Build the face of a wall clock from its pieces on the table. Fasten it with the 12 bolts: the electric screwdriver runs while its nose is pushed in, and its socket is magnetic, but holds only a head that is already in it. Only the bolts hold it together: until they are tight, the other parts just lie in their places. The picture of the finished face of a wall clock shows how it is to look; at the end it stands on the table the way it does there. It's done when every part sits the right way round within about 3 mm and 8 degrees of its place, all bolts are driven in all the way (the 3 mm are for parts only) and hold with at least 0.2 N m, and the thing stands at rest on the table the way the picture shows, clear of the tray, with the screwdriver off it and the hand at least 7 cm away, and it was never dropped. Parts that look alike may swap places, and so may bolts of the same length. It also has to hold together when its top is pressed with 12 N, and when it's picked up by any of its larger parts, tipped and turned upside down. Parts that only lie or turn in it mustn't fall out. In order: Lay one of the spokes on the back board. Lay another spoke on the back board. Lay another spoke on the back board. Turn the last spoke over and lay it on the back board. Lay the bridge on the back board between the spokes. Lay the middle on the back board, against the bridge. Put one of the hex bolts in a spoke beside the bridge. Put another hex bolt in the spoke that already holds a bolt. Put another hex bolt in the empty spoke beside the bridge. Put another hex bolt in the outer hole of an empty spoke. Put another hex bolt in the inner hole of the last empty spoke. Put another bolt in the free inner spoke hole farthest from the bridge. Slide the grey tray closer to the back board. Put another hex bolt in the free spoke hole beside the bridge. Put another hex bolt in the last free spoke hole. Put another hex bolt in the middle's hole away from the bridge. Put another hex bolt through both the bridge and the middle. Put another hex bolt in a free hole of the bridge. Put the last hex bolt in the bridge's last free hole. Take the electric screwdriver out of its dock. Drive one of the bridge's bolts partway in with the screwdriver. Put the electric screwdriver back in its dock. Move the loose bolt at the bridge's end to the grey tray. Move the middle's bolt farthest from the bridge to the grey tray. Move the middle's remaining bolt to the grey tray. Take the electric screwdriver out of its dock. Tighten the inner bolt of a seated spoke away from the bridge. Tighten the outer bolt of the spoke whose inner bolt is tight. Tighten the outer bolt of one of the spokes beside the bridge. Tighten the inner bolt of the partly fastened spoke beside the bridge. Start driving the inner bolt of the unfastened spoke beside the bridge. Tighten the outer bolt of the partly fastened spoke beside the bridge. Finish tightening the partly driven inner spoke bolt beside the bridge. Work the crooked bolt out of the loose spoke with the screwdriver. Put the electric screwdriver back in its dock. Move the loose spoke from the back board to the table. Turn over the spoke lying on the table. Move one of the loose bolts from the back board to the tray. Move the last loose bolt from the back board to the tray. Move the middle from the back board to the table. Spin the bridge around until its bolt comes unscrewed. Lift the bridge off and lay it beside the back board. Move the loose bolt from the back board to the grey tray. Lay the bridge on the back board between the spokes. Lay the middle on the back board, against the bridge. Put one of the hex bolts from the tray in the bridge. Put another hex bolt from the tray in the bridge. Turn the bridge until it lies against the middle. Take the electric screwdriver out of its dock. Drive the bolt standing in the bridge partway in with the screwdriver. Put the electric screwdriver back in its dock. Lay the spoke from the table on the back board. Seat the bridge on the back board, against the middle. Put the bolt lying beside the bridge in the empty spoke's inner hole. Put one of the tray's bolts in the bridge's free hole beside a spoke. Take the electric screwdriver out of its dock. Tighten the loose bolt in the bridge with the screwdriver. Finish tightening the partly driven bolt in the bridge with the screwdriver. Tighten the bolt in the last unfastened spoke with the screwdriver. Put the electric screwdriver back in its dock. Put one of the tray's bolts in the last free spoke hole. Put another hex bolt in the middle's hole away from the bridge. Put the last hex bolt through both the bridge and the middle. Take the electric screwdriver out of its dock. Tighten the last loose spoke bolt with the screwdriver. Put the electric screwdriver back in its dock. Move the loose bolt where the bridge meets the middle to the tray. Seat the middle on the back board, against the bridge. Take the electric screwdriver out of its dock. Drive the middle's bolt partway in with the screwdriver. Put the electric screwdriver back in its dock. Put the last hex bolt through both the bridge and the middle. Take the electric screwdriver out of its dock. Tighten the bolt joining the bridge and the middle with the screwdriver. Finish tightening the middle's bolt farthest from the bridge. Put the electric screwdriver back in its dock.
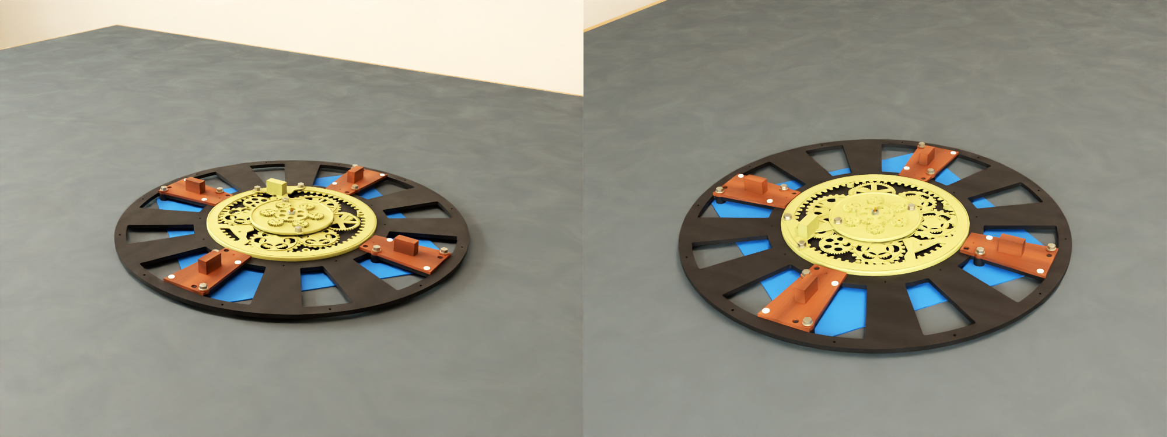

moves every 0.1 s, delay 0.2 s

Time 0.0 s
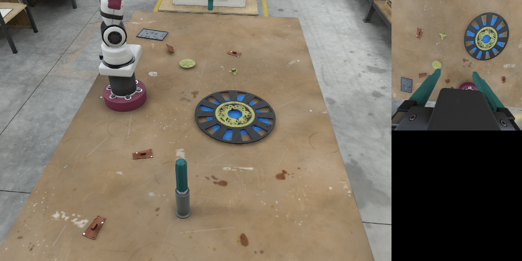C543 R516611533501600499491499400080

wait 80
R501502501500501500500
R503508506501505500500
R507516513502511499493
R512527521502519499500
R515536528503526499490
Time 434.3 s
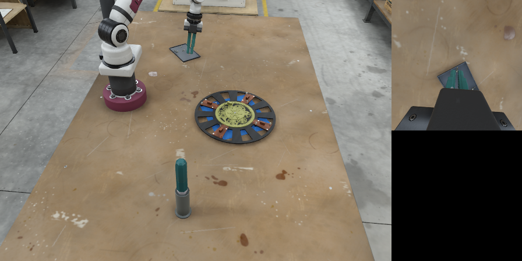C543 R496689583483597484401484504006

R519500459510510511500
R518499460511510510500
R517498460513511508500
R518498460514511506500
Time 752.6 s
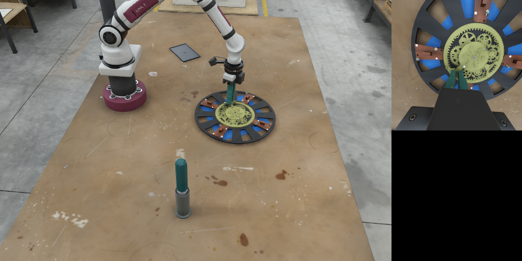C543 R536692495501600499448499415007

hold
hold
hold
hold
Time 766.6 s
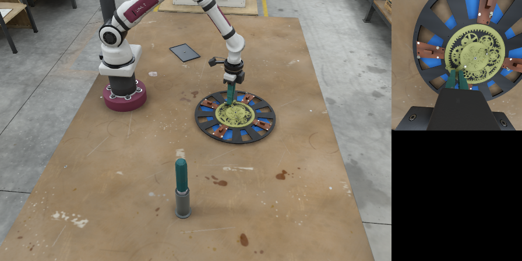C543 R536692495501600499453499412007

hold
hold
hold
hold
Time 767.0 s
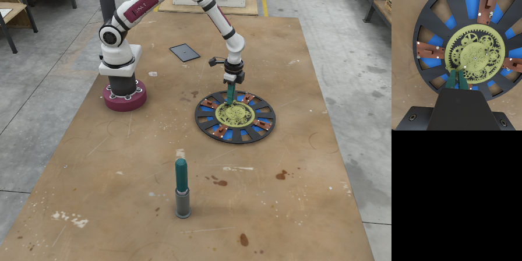C543 R536692495501600499453499412007

hold
hold
hold
hold
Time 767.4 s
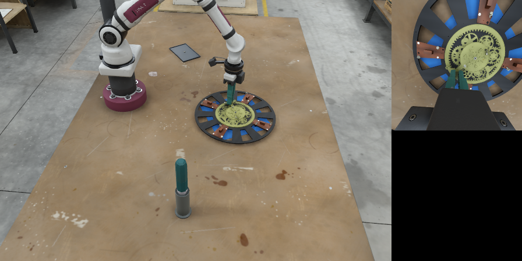C543 R536692495501600499453499412007

hold
hold
hold
hold
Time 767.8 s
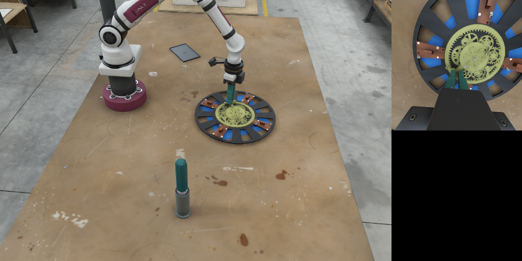C543 R536692495501600499453499412007

hold
hold
hold
hold
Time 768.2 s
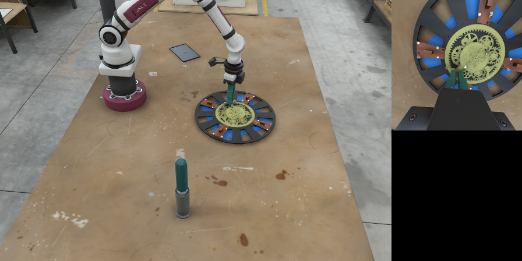C543 R536692495501600499453499412007

R500501500
R500500500
R500500500500500500508
hold
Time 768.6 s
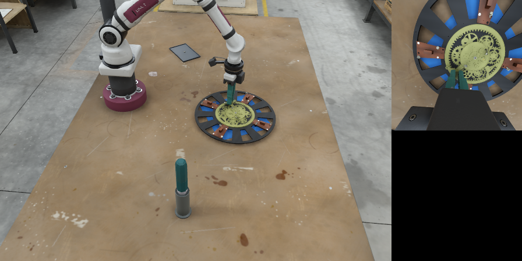C543 R536692495501600499453499412007

hold
hold
hold
hold
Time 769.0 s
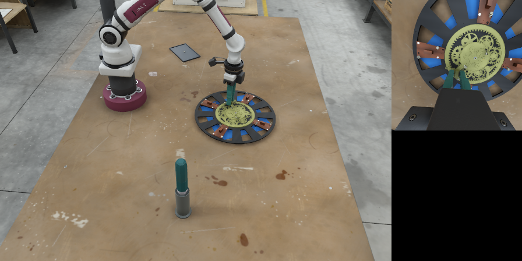C543 R536692495501600499453499412015

hold
R500498500
R500496500
R500493500
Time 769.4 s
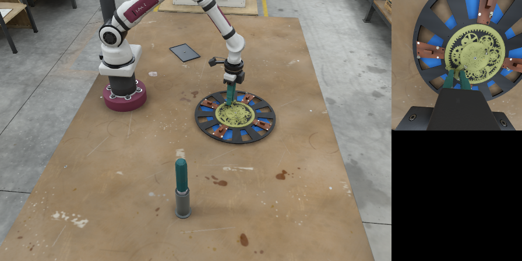C543 R536692495501600499453499412015

R500491500
R500493499
hold
hold
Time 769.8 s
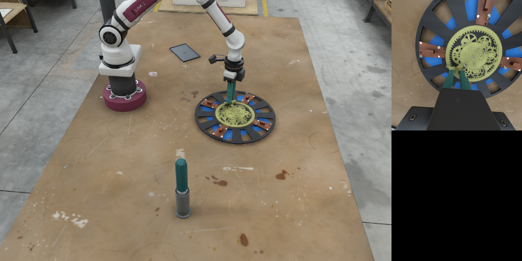C543 R536689495501600499453499412015

hold
hold
hold
hold
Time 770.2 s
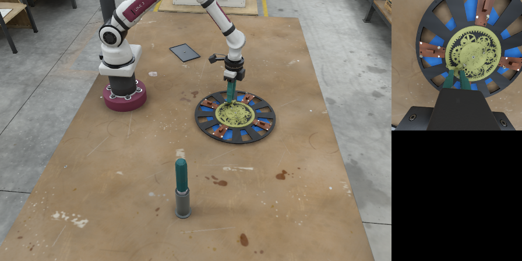C543 R536689495501600499453499412015

hold
hold
hold
hold
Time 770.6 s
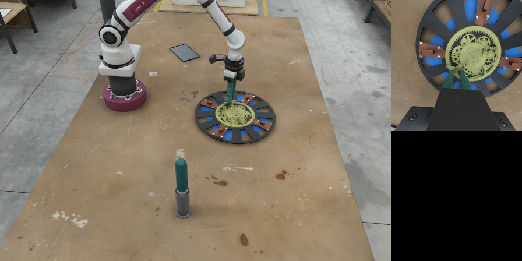C543 R536689495501600499453499412015

hold
R501498500
R501495498
R503495491500498500500
R505496483500495500507
R507498476500493501500
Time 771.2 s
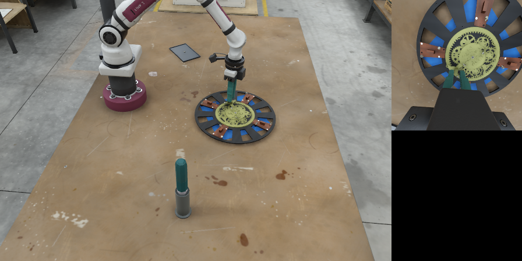C543 R537687495501600499453499412015

R509500470500492500500
R510501467499491500500
R509501468499491500500
R507502474499493500500
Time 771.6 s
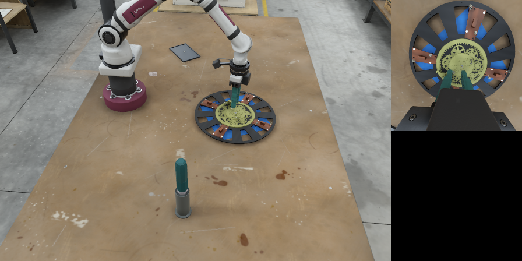C543 R540687484500600499462500407022

R505501481499495499500
R502501489
R501500496
R500500499500500500500
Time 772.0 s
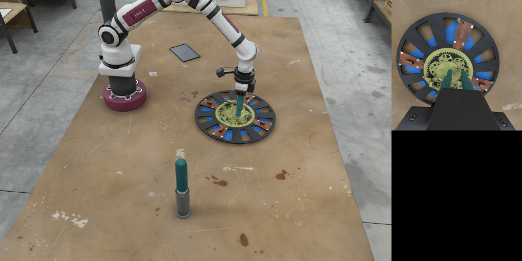C543 R543687474501600499471499404022

hold
hold
hold
hold
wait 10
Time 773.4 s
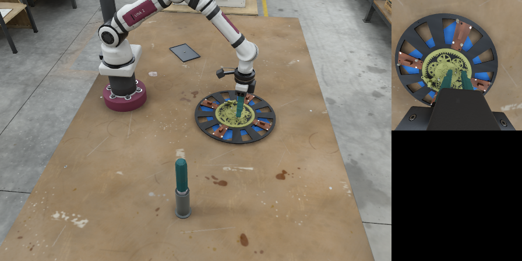C543 R543687473501600499471499404022

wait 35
R499501501500502500500
R498503501500505500497
R497505502500509500500
R496506502500511500500
R496505502500509500500
R497503501500507500497
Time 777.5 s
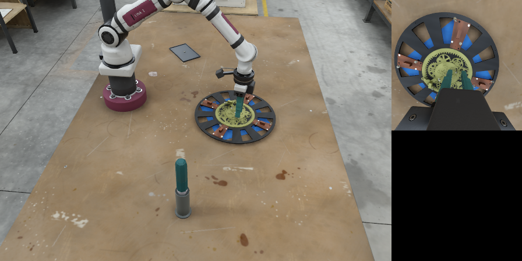C543 R542689474501600499465499406021

hold
R500500500500501500497
hold
hold
